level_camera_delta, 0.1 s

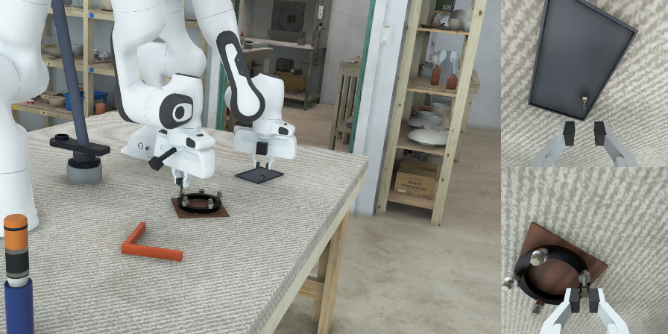R -145 461 1339, 0 100 0, -76 0 64, 10. L 81 473 1600, 0 100 0, 97 0 -23, 22. Camera 528, 3 29 96, 100 -9 0

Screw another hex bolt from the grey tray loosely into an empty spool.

R500501500500500500495 L500500500
